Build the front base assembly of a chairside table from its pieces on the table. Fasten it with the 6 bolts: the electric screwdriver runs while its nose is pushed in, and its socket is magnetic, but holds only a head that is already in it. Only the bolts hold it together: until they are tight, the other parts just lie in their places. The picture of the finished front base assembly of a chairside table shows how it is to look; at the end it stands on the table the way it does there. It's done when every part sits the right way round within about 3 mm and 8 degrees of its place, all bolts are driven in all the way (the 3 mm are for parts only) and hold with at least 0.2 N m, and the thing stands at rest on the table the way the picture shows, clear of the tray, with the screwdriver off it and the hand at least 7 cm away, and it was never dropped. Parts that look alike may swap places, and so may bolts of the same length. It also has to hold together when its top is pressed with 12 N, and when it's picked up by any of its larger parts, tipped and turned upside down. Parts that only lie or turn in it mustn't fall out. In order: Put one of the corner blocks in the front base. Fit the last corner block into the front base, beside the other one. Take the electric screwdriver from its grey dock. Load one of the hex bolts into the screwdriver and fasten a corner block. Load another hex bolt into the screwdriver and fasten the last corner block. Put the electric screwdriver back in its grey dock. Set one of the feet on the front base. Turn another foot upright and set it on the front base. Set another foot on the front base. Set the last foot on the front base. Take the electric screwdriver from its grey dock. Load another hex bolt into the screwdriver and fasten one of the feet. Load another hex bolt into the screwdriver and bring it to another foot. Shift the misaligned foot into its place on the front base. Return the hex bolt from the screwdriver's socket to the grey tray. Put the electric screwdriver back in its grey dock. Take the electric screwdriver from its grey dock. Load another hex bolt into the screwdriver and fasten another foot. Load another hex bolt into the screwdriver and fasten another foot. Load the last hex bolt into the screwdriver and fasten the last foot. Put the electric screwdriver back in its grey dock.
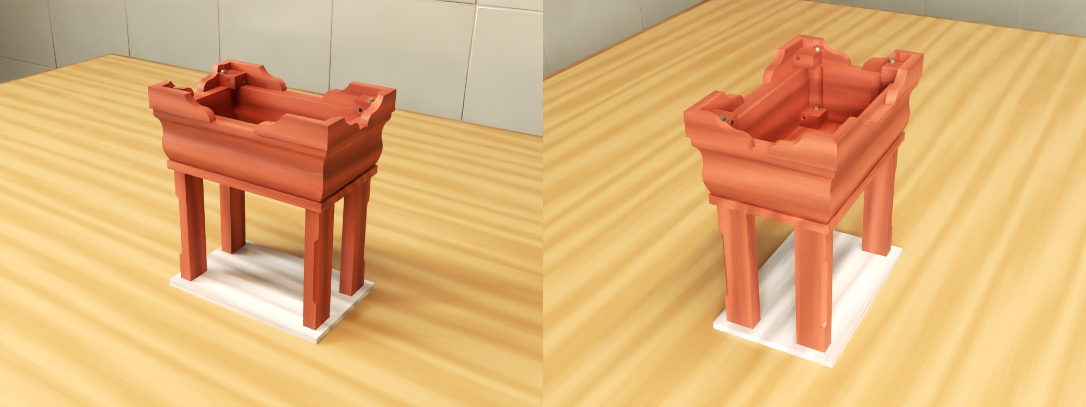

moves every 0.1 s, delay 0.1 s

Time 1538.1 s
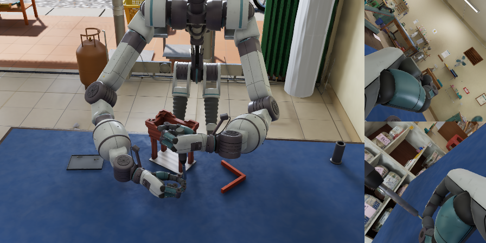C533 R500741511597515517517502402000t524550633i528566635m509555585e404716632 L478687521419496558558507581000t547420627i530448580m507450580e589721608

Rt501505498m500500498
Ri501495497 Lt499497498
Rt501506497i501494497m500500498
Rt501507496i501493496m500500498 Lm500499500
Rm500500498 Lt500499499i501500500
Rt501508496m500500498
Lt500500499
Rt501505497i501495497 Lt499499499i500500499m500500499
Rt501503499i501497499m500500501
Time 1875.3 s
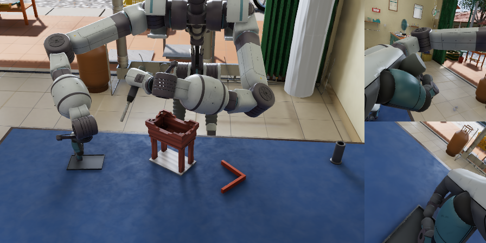C533 R384759574491599494468503595000t524548632i528569633m509554581e361664645 L454679595495567574593531479000t548420626i530448580m508450580e575695588

R501506500 L500499500
R501506500m500501499
hold
hold
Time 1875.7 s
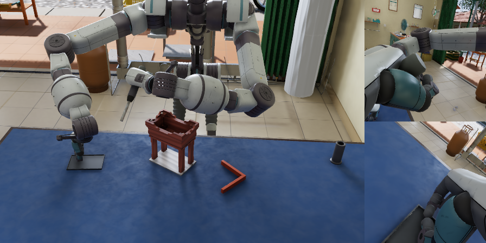C533 R384759574490599494468503595000t524547633i528568632m509555579e362664645 L454679595495567574593531479000t548420626i530448580m507450580e575695588

Ri500498501
R500502500 Lm500498495
R500499500t501505498
R500496500
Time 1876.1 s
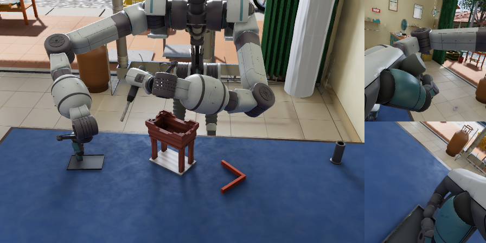C533 R384759574491599494467503595000t524547633i528568633m509555579e362664645 L454679595495567574593531479000t548420626i530448580m507450580e575695588

R500493500i500497500
R500494500i501496498 Lm501497496
Rt500503499
Rt500504499
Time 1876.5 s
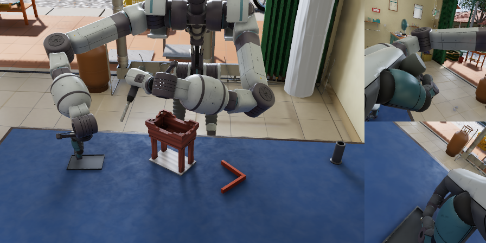C533 R384757574491599494468503595000t525550632i528567634m509555579e361663646 L454679595495567574593531479000t548420626i530448580m508450581e575695588

hold
Ri500496499
Lm500498495
hold
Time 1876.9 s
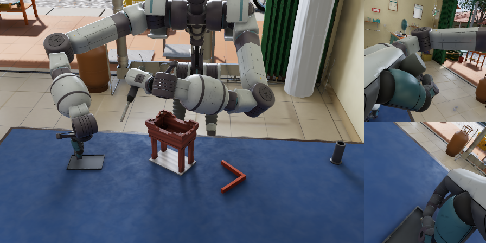C533 R384757574491599494468503595000t524550632i528567635m509555579e361663646 L454679595495567574593531479000t548420626i530448580m508450581e575695588

Rt501504498
Ri501495497
hold
hold
Lm499498495
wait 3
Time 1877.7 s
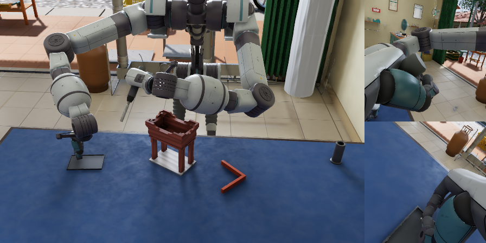C533 R384757574491599494468503595000t524550632i528567635m509555579e361663646 L454679595495567574593531479000t548420626i530448580m507450580e575695588

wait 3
Lm500498496
R500499500
R501497499500503500500
R501494497499507500500 Lm501498495
R501495496498510499500
R501497496497513499500
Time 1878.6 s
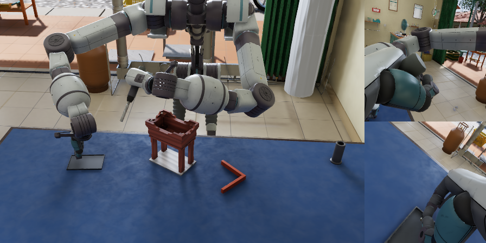C533 R385755572491599493475504597000t524550632i528567635m509555579e361663646 L454679595495567574593531479000t548420626i530448580m508450580e575695588

R501499496497514499500
R501500496498514500500
R501500496498514500500
R501500497499515499500
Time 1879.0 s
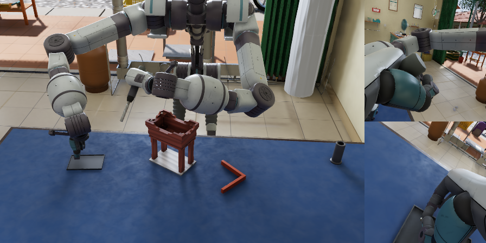C533 R385755571489599492495508600000t524550632i528567635m509555579e362664645 L454679595495567574593531479000t548420626i530448580m508450580e575695588

R500499497499515499500e500499499
R500500497499514499500 Lm500497496
R501500496499514499500
R501500496500514499500
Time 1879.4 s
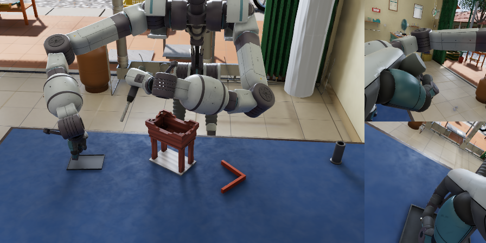C533 R385755569489599493516509598000t524550632i528567635m509555579e362664645 L454679595495567574593531479000t548420626i530448580m508450581e575696588

R501500496500514499500 Lm499498495
R500500496500514499500
R500500496501515499500 Lt495492494
R500501496501515499500
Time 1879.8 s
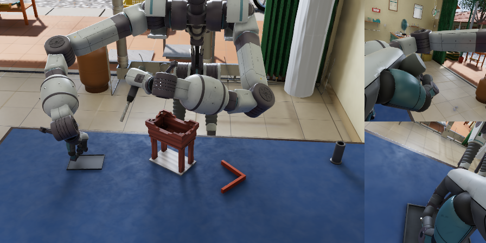C533 R385755568489599496536508593000t524550632i528567635m509555579e362666644 L454679595495567574593531479000t547420626i530448580m507450580e575696588

R501501495501514500500
R501501495502514500500 Lt496492494
R501501495502514499500e504501495 Lm500498496
R500502495502514499500
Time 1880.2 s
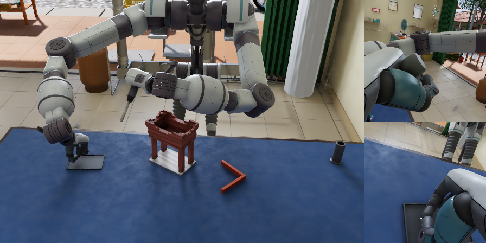C533 R386756566489599501554505584000t524550632i528567635m509555579e364667643 L454679595495567574593531479000t547420626i530448580m507450580e575695588

R500504495502512499500
R500509497502509499500 Lm501498496
R500509497501505499500
R500508499t501504499
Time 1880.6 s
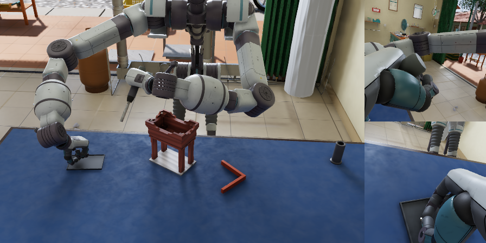C533 R385758564491599505565502576000t524550632i528567635m509555579e366669641 L454679595495567574593531479000t547420626i530448580m508450581e575695588

R500505500t500502499i500498499
Rt500499500i500501500
hold
R500501500t500498500i500502500 Lm500498495
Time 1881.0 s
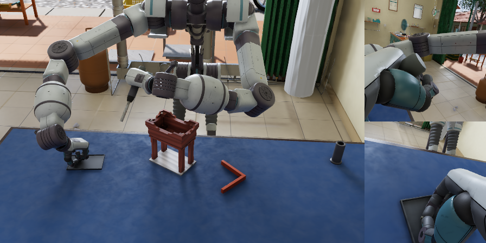C533 R386760564491599505565502576000t524550632i528567635m509555579e366670641 L454679595495567574593531479000t547420626i530448580m508450581e575695588

Rt500498500
Rt500497500i499503501
Rt500494500i499507501m500500502
Ri499508501m500499507
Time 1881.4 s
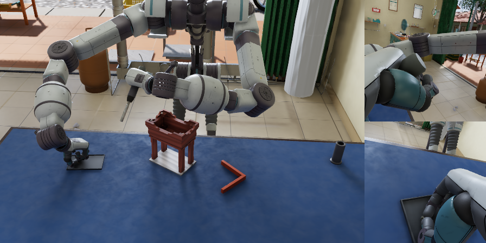C533 R385760564491599505565502576000t524547632i527570634m509555579e366670641 L454679595495567574593531479000t547420626i530448580m508450580e575695588

Rt500496501i499507502m500500507
Ri499505502m500500508 Lm499498496
Rm500500507
Rm500499506
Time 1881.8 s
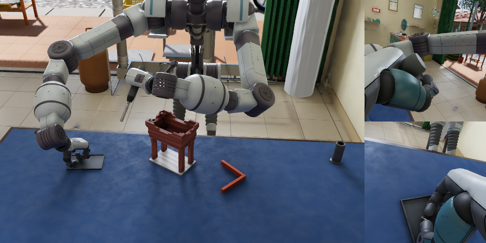C533 R385759564491599505565502576001t524543633i527575635m509555589e366670641 L454679595495567574593531479000t547420626i530448580m507450580e575695588

R500497500
R500490500
R500483500t500501500i500500499
R500479500t500503499i500497499m500500499 Lm500498496
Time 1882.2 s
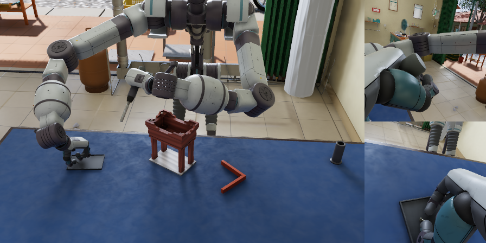C533 R386756564491599505565502576002t524543633i526577636m509554592e365669642 L454679594495566575593531479000t547420626i530448580m507450580e575695588

R500480501t500502499
R500482500t500500499i500498500m499500500e496490502
R500488500t500498500 Lm501498495
Rt500497501m500500501
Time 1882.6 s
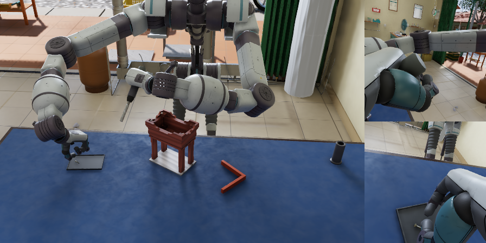C533 R385749564491599505565502576000t524544632i527574635m508554592e363665643 L454679595495566575593531479000t547420626i530448580m507450580e575695588

hold
hold
hold
hold
Lt497492494
Lm500498496
hold
hold
hold
Lt496492494
hold
Lm499498496
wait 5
Lm500498495
hold
hold
Lm501498496
hold
hold
hold
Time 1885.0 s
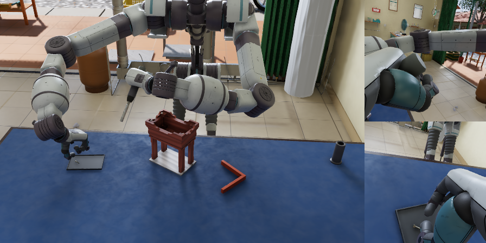C533 R386749564491599505565502576002t524542633i527574635m509554592e364665643 L454679595495567574593531479000t548420625i530448580m508450581e575695588

hold
hold
hold
Lm500498495
hold
hold
hold
Lm499498496
hold
hold
hold
hold
Lm500498496
hold
hold
hold
Lt496493495m501498496
hold
hold
hold
hold
Lm500498495
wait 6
Lm499498496
hold
hold
hold
R503500497
R506501494500499500500
R507507494 Lm500498495
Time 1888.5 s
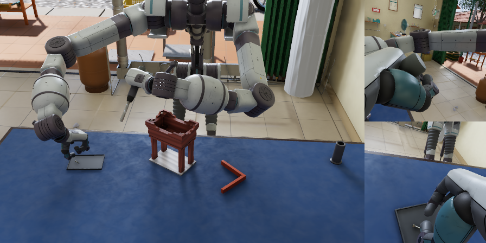C533 R387749563491599505565502576002t524542633i527574635m509554592e364666641 L454679595495567574593531479000t547420626i530448580m507450580e575695588

R504514497500499500500
R500514500
Lm501498496
hold
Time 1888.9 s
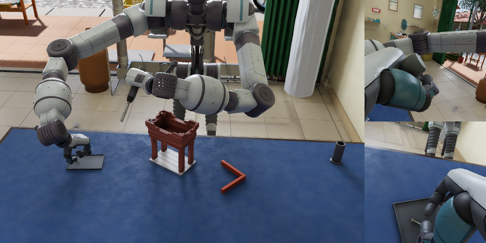C533 R387753563491599505564502576002t524542633i527574635m509554592e366668640 L454679594495567574593531479000t547420626i530448580m507450580e575695588

hold
hold
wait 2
R500500500
Lm500498495
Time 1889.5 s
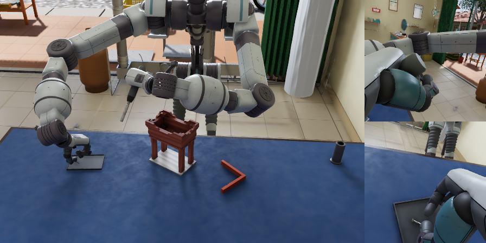C533 R387753563491599505564502577002t524542633i527574635m509554592e366668640 L454679595495567574593531479000t547420626i530448580m508450580e575695588

hold
hold
Lt496492495
hold
Lm499498496
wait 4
Lm500498496
hold
Lt496492494i502495490
hold
Lm501498496
Li501495490
R499503501
R497508503500500501500 Lm500498495
R496512504
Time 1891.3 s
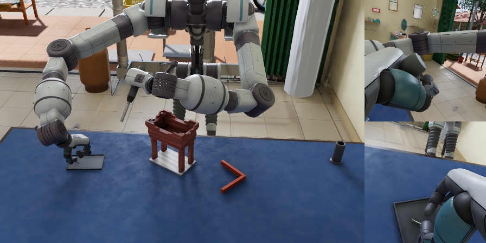C533 R387754563491599505564502577002t524542633i527574635m509554592e366668640 L454679595495567574593531479000t548420626i530448580m508450581e575695588

R498512503
R499510501
R500508501
R500506501
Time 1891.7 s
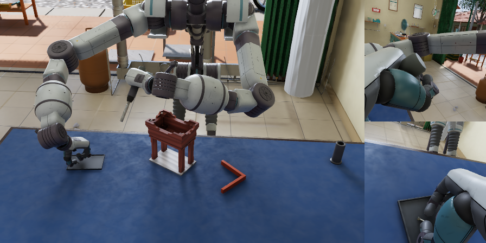C533 R386759564490599505564502577002t524542633i527574635m509554592e366670640 L454679595495567574593531479000t548420626i530448580m508450580e575695588

R501505500
R500504500i500501500
R500506500i500501501 Lm499498495
R500507500
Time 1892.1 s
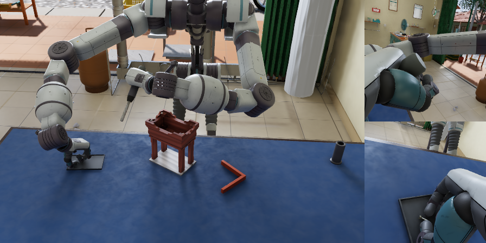C533 R386760564490599505564503576001t524542633i527574634m509554592e366671640 L454679595495567574593531479000t548420626i530448580m508450580e575695588

Lt496492494
Rt500503499i500498500m500500499
Rt500507498i500495499m500500496
Rt501509496i501493497 Li501495490
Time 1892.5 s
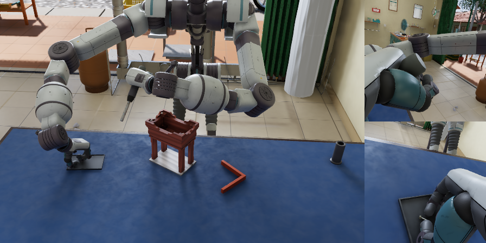C533 R387760564490599505564502576000t525545631i527572633m509554591e367671640 L454679595495567574593531479000t548420626i530448580m507450580e575695588

Ri501494498m500500496 Lm500498496
Rt501505499i501496500m500500496
Rm500500496
Ri500496500m500500496 Lt496492494
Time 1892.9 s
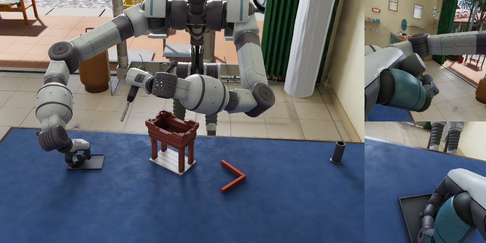C533 R387760564490599505564502576000t525550630i528568632m509554586e367671640 L454679595495567574593531479000t547420626i530448580m507450580e575695588

Rt500505499i500495499m500500496 Lm501498496
Rm500500496
Rm500500497
Rt500505498i501494498m500501497
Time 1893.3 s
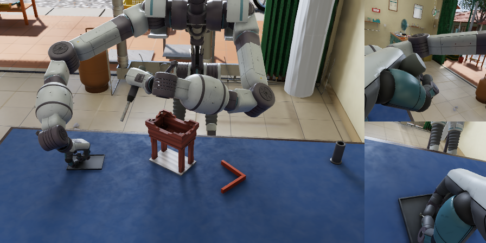C533 R387760564490599505564502576000t525550631i528568632m509554581e367671640 L454679595495567574593531479000t547420626i530448580m508450581e575695588

hold
R499502500t500506498m500502499
R499500500
R499497500i501494498e498494500 Lm500498495
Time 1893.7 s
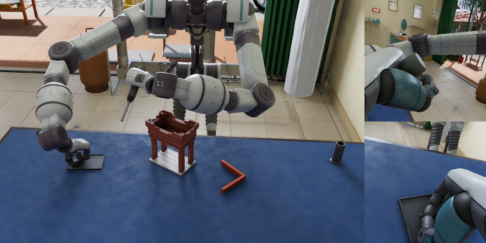C533 R387760564490599505564502576000t525551631i528568633m509556579e367671640 L454679595495567574593531479000t547420626i530448580m508450581e575695588

R499494500i501493497
R500491500t500506497
R500489500t501507497 Lm499497496
R500487500
